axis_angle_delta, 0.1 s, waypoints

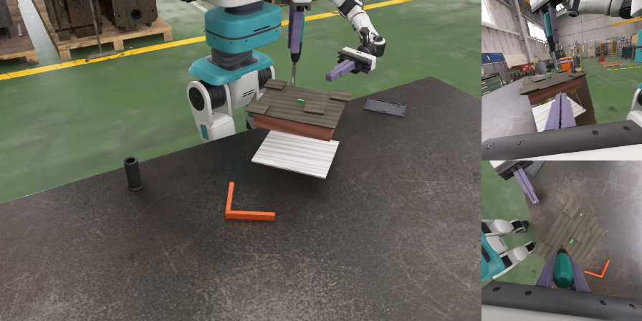R 440 -173 350, 0 0 -100, 80 -59 0, 27. L 430 40 185, 0 -99 -14, -100 0 -1, 2. Base. Camera 1202 -1064 802, -60 54 -59, 67 74 0

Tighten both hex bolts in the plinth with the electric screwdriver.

right position: -0.8 -1.0 0.2; rotation: -0.02 0.01 -1.00 23.5; gripper: 1.7
left position: 0.0 0.0 0.0; gripper: 0.0
